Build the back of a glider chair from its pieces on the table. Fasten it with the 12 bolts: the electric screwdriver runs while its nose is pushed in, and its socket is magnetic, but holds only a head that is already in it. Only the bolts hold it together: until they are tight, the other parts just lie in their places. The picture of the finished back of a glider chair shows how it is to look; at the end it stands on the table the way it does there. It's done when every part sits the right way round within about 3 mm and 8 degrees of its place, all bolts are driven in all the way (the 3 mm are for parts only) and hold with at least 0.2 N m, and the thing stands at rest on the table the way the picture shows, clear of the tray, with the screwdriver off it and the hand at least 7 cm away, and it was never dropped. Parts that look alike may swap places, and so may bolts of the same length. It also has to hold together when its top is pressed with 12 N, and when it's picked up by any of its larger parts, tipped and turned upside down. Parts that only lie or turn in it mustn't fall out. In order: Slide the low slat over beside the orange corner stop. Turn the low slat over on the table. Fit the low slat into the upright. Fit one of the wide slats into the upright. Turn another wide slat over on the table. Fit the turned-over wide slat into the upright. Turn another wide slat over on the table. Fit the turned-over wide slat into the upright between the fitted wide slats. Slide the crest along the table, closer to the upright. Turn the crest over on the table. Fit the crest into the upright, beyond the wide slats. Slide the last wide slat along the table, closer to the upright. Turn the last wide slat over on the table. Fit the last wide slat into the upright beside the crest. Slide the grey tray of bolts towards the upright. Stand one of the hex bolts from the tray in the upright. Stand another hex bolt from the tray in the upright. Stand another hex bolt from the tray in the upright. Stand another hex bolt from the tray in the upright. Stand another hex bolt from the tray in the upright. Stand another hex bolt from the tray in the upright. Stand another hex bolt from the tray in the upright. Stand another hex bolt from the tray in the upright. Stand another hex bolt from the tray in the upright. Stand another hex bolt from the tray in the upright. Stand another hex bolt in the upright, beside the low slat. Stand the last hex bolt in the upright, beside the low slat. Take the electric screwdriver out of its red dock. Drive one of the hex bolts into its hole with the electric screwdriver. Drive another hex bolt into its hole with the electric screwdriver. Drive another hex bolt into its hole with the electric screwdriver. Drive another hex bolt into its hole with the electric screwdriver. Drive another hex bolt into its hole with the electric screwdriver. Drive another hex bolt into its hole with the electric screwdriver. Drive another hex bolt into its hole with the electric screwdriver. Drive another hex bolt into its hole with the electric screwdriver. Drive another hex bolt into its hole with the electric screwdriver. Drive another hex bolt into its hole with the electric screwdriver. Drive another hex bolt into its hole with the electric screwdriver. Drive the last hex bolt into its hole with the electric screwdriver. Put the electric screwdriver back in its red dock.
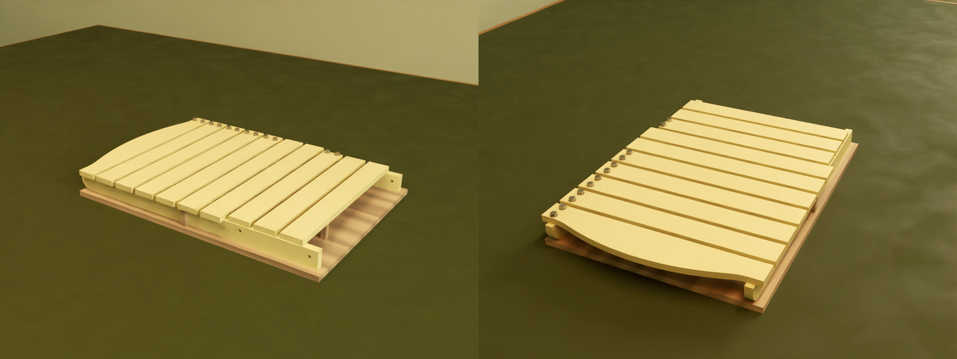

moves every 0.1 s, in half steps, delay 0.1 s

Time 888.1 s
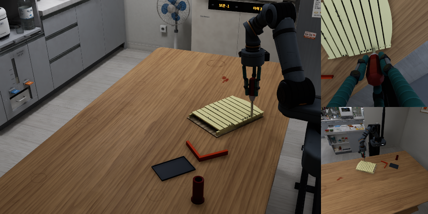C530 R603699635508599492541504591032e609598588

R490504515487500493500
R490504515487500493500
R488506517487500493500
R490506515489500491500
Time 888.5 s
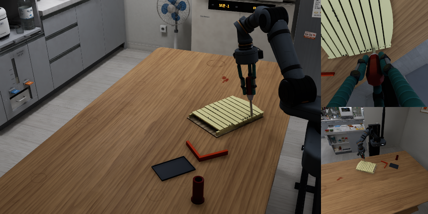C530 R600700638516597481542511590032e606605598

R491504514490500493500
R494504511493500496500
R496502507496500498500
R497498506499500499500
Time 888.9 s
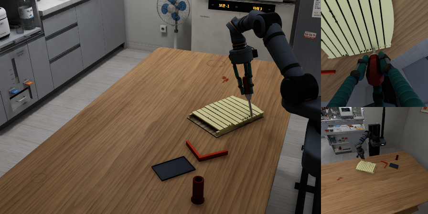C530 R599700640521594473543516589032e603613607

hold
R497490503500500500500
R496484501
R496480501
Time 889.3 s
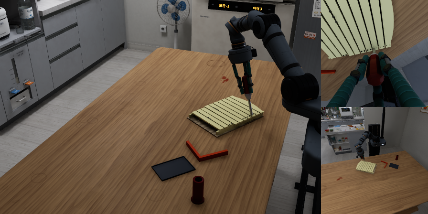C530 R598700641522594473543516589032e603614609

R491480503501500501500
R476484504507500504500
R456488503514500509500
R436492502518500513500
